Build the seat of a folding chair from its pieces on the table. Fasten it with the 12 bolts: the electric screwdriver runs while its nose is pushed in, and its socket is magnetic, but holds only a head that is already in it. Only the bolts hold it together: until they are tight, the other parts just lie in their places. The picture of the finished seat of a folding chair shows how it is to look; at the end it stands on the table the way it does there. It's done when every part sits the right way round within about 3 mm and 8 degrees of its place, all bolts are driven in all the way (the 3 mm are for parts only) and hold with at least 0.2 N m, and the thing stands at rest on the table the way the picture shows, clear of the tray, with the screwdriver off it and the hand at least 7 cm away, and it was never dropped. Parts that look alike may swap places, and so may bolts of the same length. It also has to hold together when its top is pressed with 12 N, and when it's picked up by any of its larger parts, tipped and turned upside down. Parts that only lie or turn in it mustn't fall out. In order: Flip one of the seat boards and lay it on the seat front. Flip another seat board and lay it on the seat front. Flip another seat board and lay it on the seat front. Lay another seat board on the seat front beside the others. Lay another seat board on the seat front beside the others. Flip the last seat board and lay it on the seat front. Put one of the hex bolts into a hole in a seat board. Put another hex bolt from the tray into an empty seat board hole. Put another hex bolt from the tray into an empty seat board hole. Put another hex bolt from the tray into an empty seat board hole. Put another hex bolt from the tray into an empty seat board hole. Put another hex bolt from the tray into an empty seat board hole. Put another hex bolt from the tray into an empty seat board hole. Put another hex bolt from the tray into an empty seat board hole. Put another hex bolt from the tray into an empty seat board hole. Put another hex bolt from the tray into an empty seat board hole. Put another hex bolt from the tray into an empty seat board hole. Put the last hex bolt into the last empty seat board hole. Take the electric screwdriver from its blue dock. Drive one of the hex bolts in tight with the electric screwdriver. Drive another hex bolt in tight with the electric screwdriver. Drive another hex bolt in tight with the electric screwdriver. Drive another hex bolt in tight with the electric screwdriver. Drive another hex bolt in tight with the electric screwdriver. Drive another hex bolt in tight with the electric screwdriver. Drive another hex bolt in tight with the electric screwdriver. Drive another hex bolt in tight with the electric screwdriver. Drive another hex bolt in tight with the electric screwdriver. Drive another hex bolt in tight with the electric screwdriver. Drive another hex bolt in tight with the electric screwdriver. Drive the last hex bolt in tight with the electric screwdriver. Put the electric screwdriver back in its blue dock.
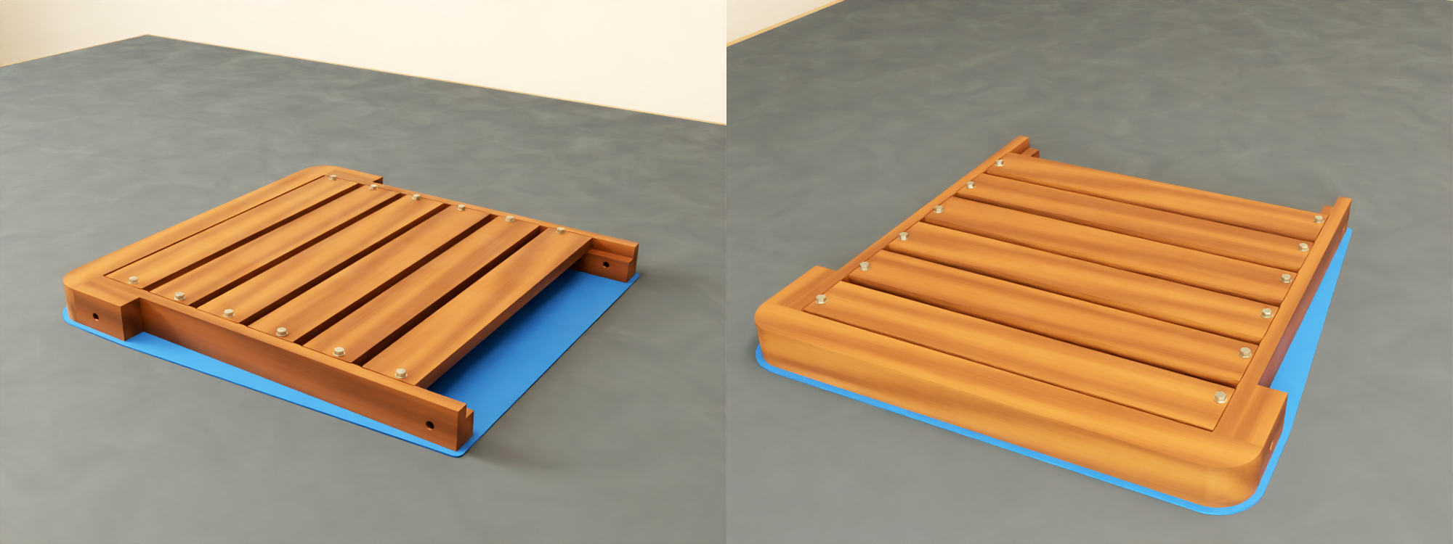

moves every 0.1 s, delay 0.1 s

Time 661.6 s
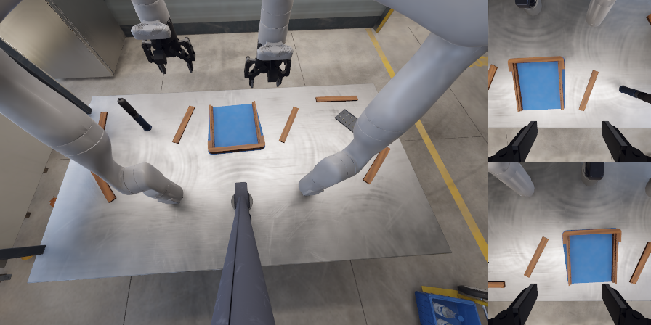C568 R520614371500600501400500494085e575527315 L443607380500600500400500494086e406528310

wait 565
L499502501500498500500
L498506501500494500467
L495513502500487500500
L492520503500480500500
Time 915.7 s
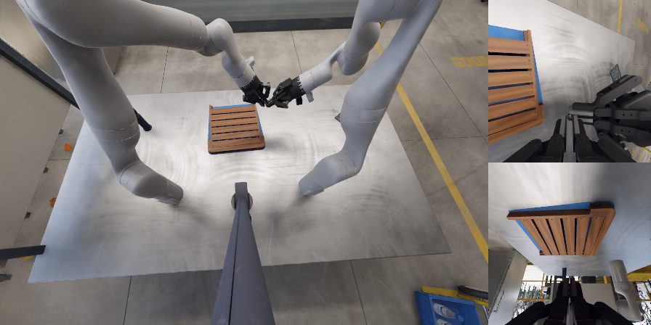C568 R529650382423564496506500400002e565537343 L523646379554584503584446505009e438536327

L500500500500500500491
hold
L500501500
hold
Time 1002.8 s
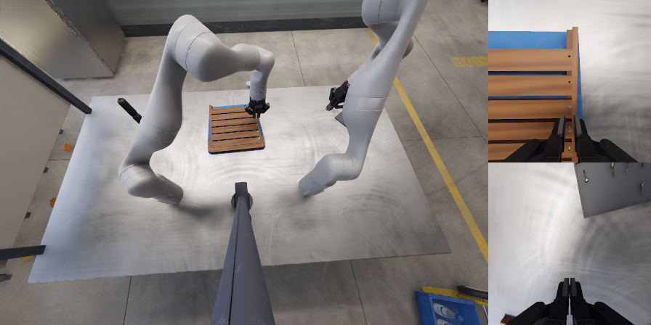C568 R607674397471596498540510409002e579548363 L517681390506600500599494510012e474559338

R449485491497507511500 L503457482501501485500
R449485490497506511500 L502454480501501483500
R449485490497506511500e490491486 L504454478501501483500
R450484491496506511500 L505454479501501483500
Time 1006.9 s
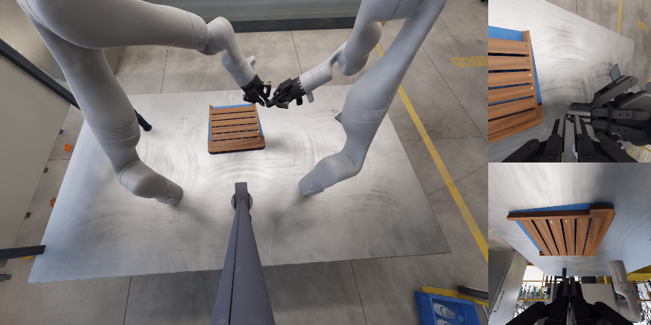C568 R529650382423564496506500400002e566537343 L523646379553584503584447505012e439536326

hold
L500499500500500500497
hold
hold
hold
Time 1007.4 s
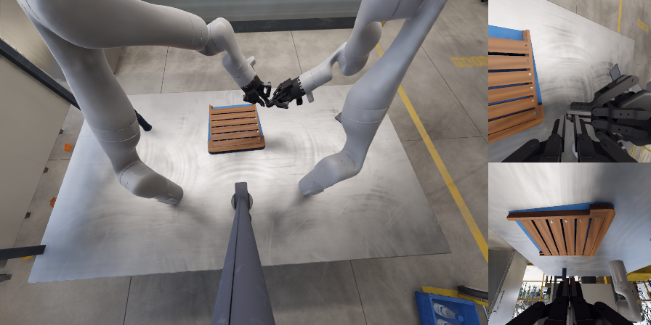C568 R529650382423564496506500400002e566537343 L523646379553584503584446505008e439536326

L500500500500500500492
hold
hold
hold
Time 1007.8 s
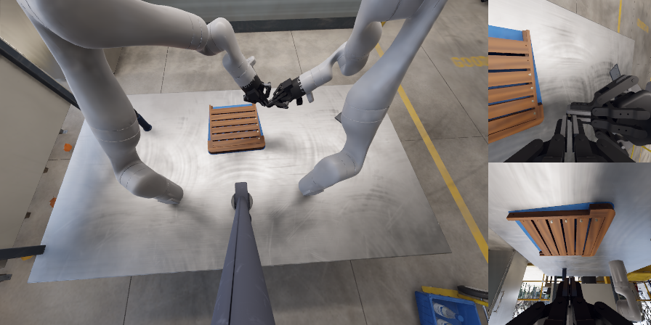C568 R529650382423564496506500400002e566537343 L523646379553585503584447505006e439536326

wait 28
R500500500500500500514
R500500500500500500504
hold
hold
R501499500
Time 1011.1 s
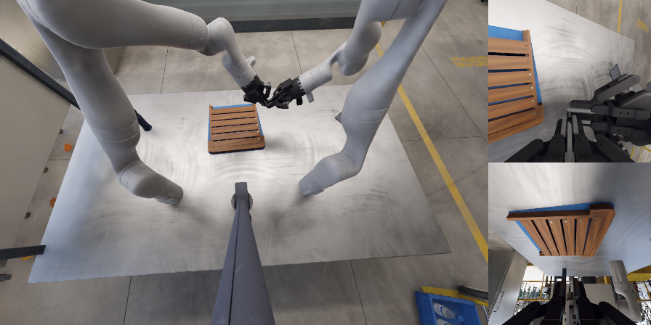C568 R529650382423564496506500400010e566537343 L523646379553584503584446505005e439536326

R506497500
R515496502 L500501501
R528497504502498497500 L499506504500500503500
R540501507503496495500 L497514509499499506500
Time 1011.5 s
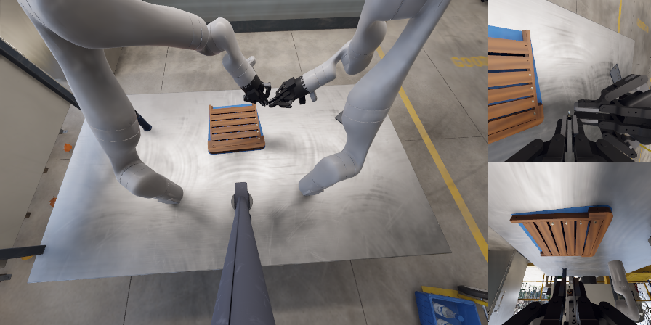C568 R536649383424565496506501400010e568536343 L523647380552585503585448505005e440536327

R546507510504494493500e507505512 L495525517499499511500e529513511
R549515511505493490500 L493535524499499516500
R549518512506492489500 L491542528498499520500
R550518513506492489500 L490544530498498521500
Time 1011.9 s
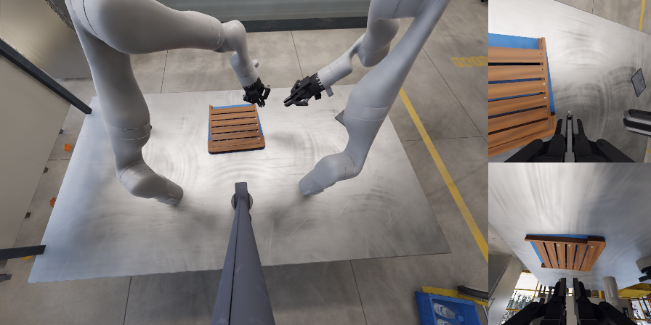C568 R556654387434575495516508402010e572538348 L520660389533594501594467508005e454544334

R550518513506492489500 L490545530499498521500
R550519512507492489500 L490544528499499520500
R550519512507492489500e506509515 L493541523499499517500
R551519512506492488500 L495535516500499512500
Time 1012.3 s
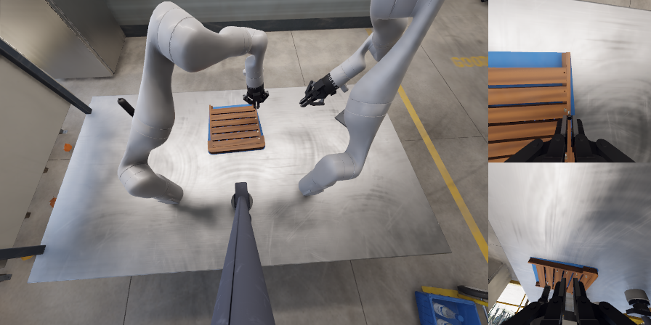C568 R577661392447585496530514405010e576542355 L516678401506600499599494510005e473562344

R551519512506492488500 L499525508501500506500
R551519512505492489500 L500515504501500502500
R550519513504492489500 L500507501
R550519513503491489500
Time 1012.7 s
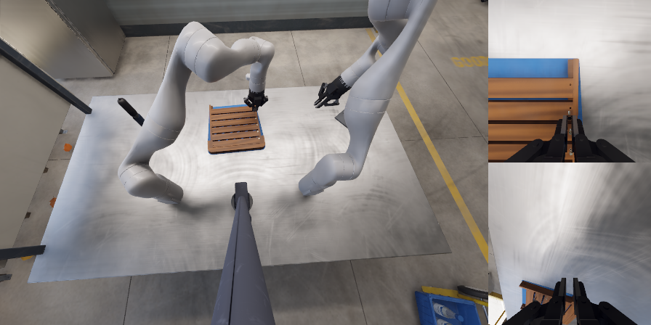C568 R596668397460591497541515410010e579545360 L516685403500600499599500511005e477568346

R550518511503491488500e507514518
R550517511503491488500
R550517511503491488500
R551518512503491489500
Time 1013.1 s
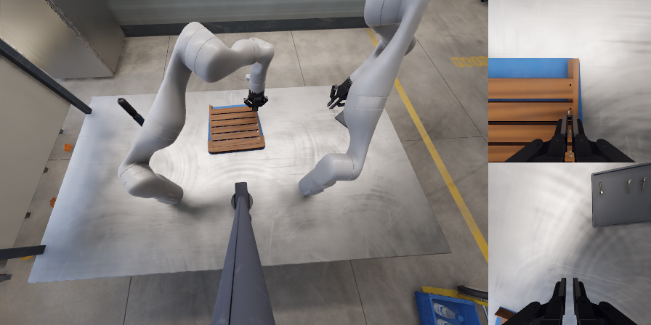C568 R618676402476597496556511418010e583551368 L516686403500600500599500511005e477568346

R551519513503491489500
R550518512503491488500
R545518511503492489500e509515513
R538518509503493491500
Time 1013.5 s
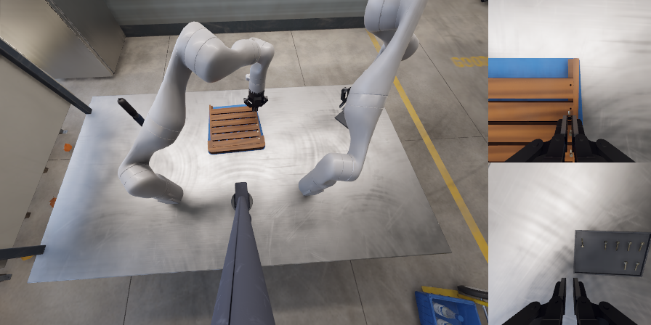C568 R641685407494600498568503427010e591560376 L515686403500600500599500511005e477568346

R524516505502495494500
R511511502
R501505501
hold
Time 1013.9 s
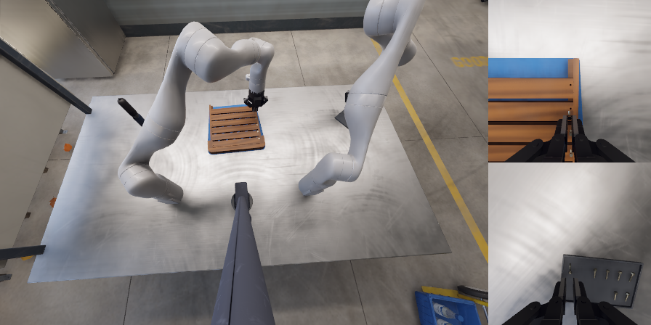C568 R648690409499600500572501430010e593563378 L515686403500600500599500511005e477568346

R500500500
hold
hold
hold
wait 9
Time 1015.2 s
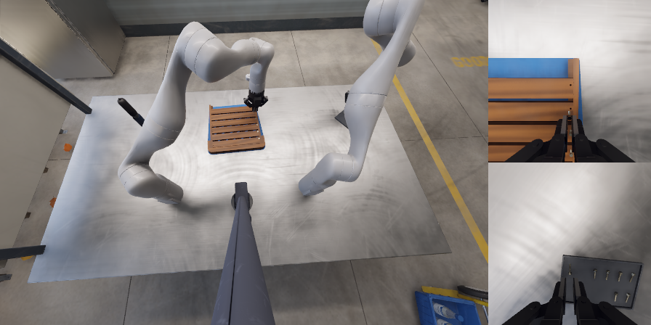C568 R648690409499600500572501430010e593563378 L515686403500600499599500511005e477568346

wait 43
R501501498 L500502500
R503503495 L501504500
R507506489 L501507500
R510509484 L501507500
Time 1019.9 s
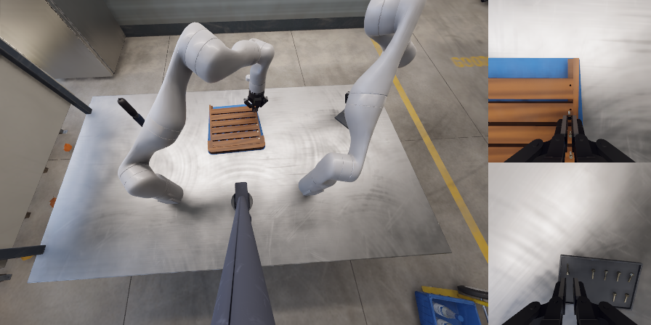C568 R649691407499600500572501430010e595563378 L516687403500600499599500511005e478569346

R512511481 L501505500
R511511482500501500500 L500504500
R509511487 L500504500
R504510494
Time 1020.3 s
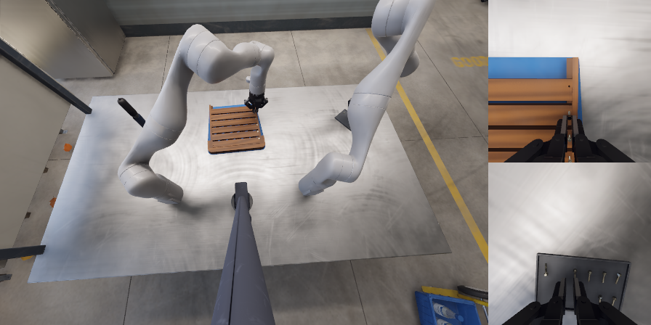C568 R654695400499600500571500430010e599563377 L516689403500600499599500511005e478570347

R501508497
R501505498
hold
hold
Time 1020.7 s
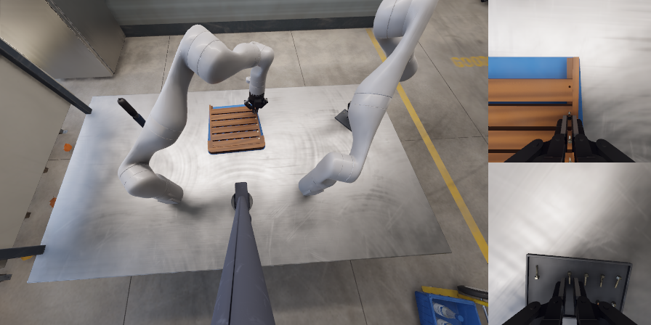C568 R654698399499600500571501430010e601565378 L516689403500600499599500511005e478570347

R500501500500500500495
R500501500500500500495
R500501500500500500495
hold
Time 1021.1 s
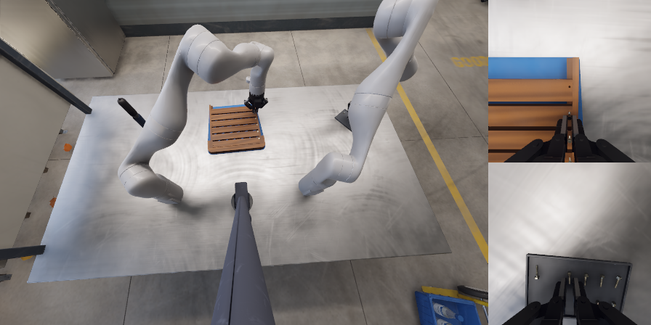C568 R654698399499600500571500429002e601565378 L516689403500600499599500511005e478570347

hold
hold
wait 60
R500499500
R500494500 L500502500
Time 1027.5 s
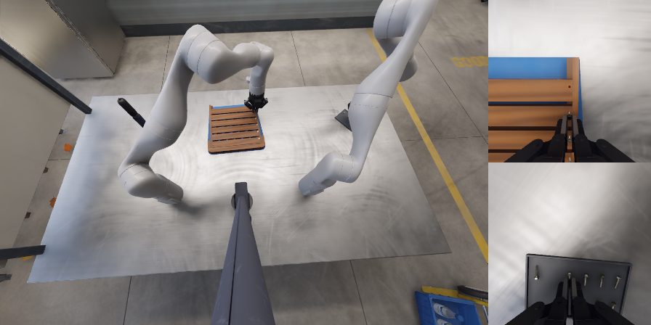C568 R654698399499600500571500429002e601565378 L516689403500600499599500511005e478570347

R499486500e493494497 L501503500
R499474501500499500500 L501504499
R494469500500497501500 L501503499500500500514
R484469499501491503500 L500502499500500500506
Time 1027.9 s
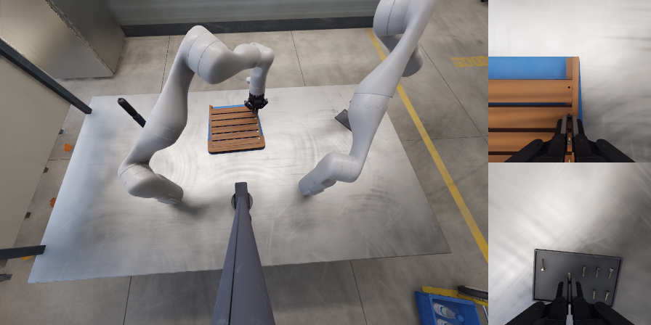C568 R653689399499600500572501431002e598559374 L516691403500600500599500511005e479571347

R472476496501485506500
R461482497501479508500
R454485495502475509500 L500498501
R450487494502473510500 L500494500
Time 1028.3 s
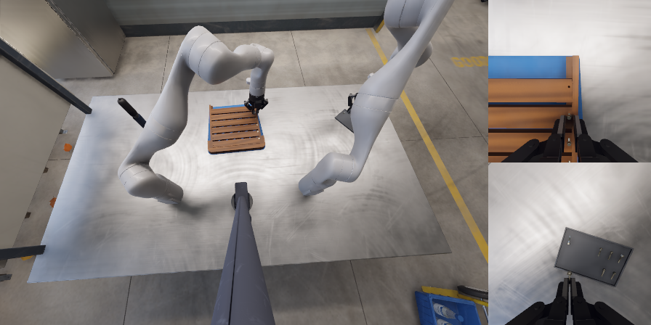C568 R638680397488599501589511455002e595550365 L516691403500600499599500511012e479571347

R452487493503473510500e496486483 L500488498500500499500
R452487494504473511500 L502477494500500496500
R451487494506474511500 L503468487500501493500
R451487493507474510500 L504460479501501489500
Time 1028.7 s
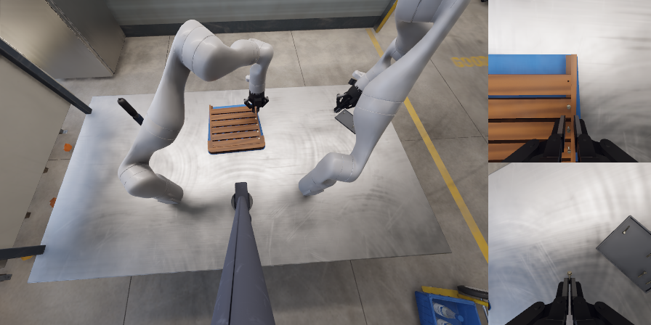C568 R617674394474597499596526494002e594544356 L517682400506600500599494510012e474563344

R451487493508474510500 L505458471501501486500
R450486493508475511500 L504456470501501484500
R451486493508476511500 L503456470501501484500
R452486494509476511500 L502457469501502484500
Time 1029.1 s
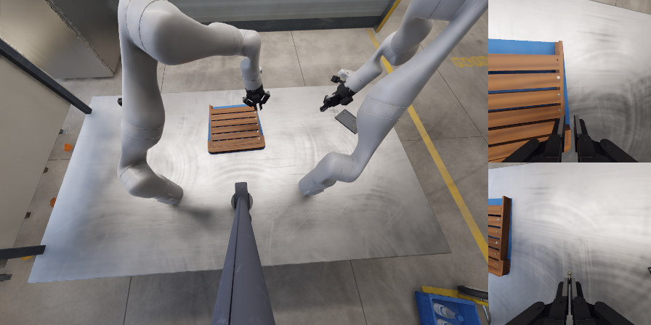C568 R596669391461592498587538533002e593539349 L518664388527596501596473509012e457545333

R453486494511477510500 L503457469501502483500
R453486493513477511500 L503459471501501484500
R451486491513477511500e498494489 L503463474501501486500
R452487492513477511500 L502473481500501490500
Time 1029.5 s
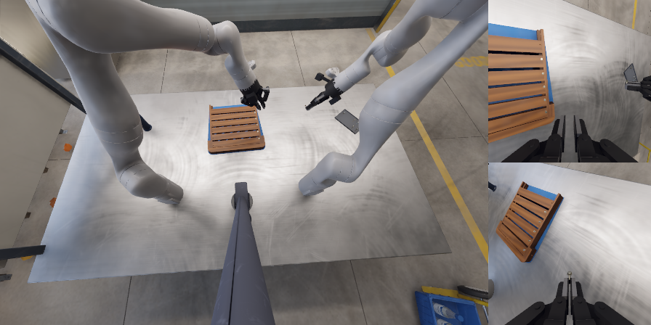C568 R578664388450586498566540563002e593537344 L520648376546589503588454506012e443536325

R451487493514477511500 L500483489500500493500
R453488494515479511500
R452487495516480511500 L501498499
R451487494517480511500
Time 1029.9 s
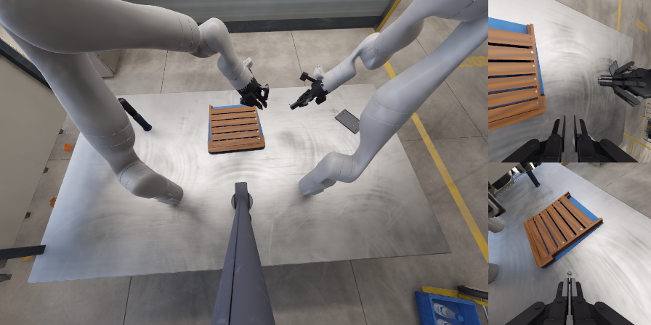C568 R555657385437577497531529590002e592535340 L520642372553584503584446505012e435532319

R451486494518480511500
R453486493518481511500
R458487493516484511500
R469490496512488508500
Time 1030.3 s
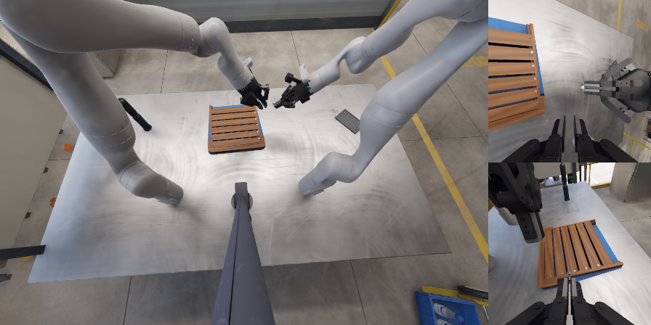C568 R535652382427568496501507600002e592534339 L520642372554584503584446505012e435532319

R482494498507493505500
R492497500503497503500
R498500500
hold
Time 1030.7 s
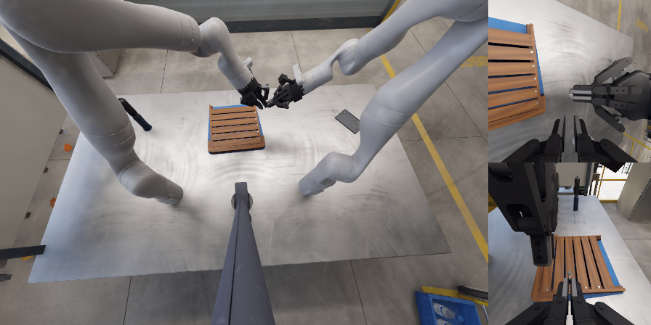C568 R530650381424565495494500600002e592535339 L520642372554584503584446505012e435532319

hold
hold
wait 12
L500501504
L502503511
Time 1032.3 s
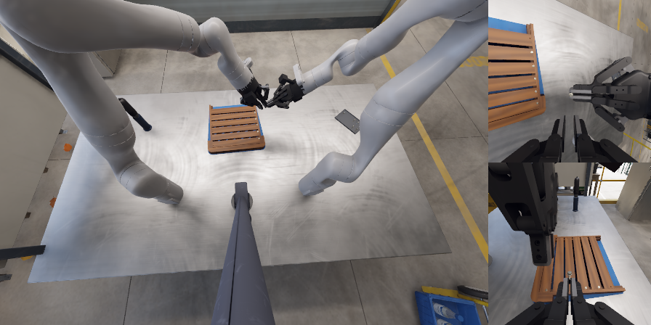C568 R530650381424564495494500600002e593535340 L520642373554584503584446505012e435532319

L504506516
L505507516
L505507512
L503506506
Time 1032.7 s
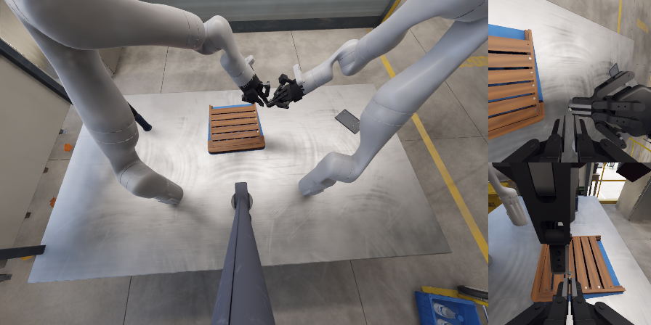C568 R530650381424565495494500600002e593535340 L522645379553585503584447505012e438535325

L502504502
hold
hold
hold
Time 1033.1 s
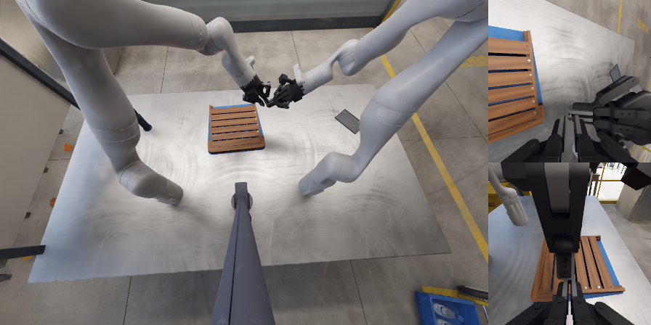C568 R530650381424564495494500600002e593535340 L523646379553584503584446505012e439535326

L500500499500500500497
hold
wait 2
L500500501500500500492
hold
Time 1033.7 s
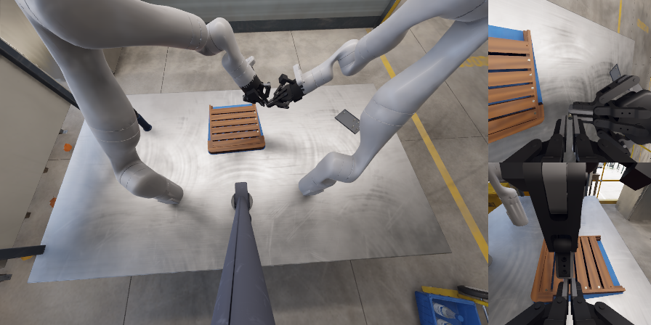C568 R530650381424564495494500600002e593535340 L523646379553584503584446505005e439535326

hold
L500500500
hold
hold
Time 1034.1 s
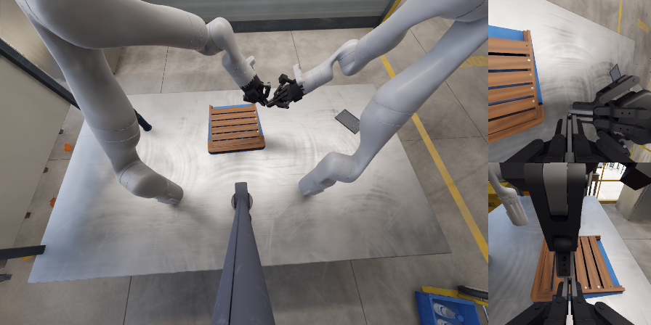C568 R530650381424565495494500600002e593535340 L523646379553585503584447505005e439535326

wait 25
R500500500500500500504
hold
hold
hold
R503499501
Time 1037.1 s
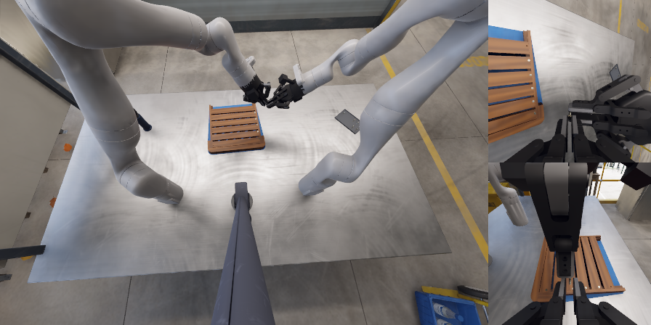C568 R530650381424565495494500600010e593535340 L523646379553584503584446505005e439535326

R509497501
R518496503498502499500 L500502502500500501500
R528497505494506497500 L499506506500500503500
R536502507491510494500 L497513513499500506500
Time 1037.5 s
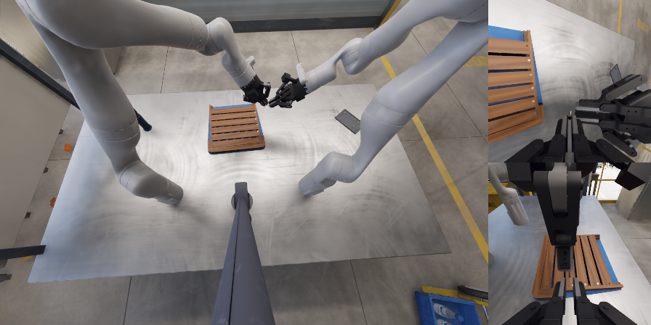C568 R534649382424565495495502600010e593535339 L523646380553585503584447505005e439536326

R540508508487514492500 L494522522499500510500
R542514509483517490500e498502505 L492530530499499514500e534520520
R543516510482519490500 L492534534499499516500
R542517510483519490500 L493535535499499516500
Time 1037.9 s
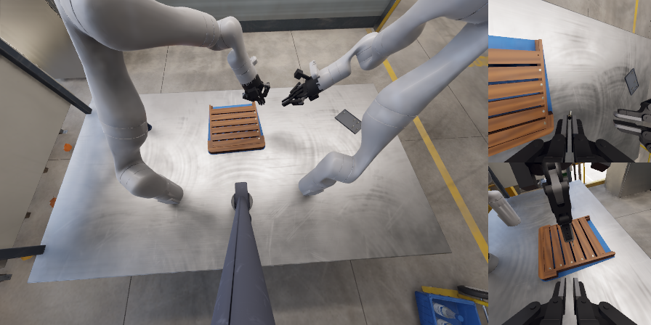C568 R553653386432573497520522595010e594535339 L520656390538592501592462507005e452544335

R542517510483520489500 L493536535499498517500
R541517510484520489500 L492538534499498517500
R541516510486521489500 L492537533499499517500
R542516510487522489500 L492536530499499515500
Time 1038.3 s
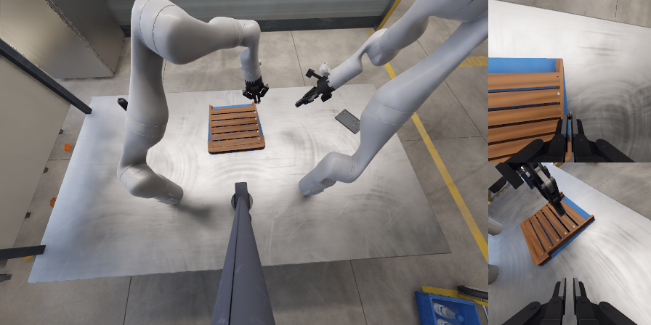C568 R570659390443582497551538578010e594537343 L517672405515599500598485509005e469561347

R542516509487522490500 L494532523500499511500
R542515509487522490500 L497527516500499507500
R542514509488522490500e495508516 L500518508
R542514510490523490500 L500509503
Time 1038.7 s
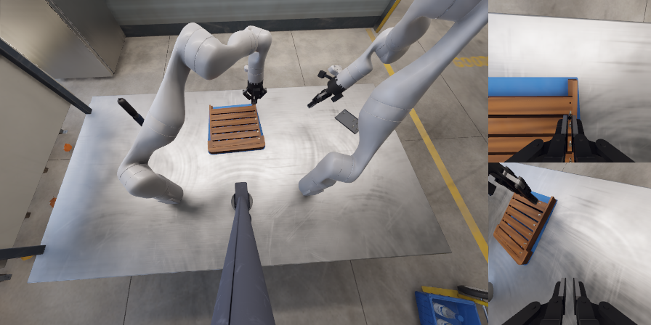C568 R586665393453588498575541552010e595539348 L515683413501600499599499511005e476573353

R542515510491523490500 L500503501501500500500
R542515510492524489500
R542515509492524489500
R542514510493524490500
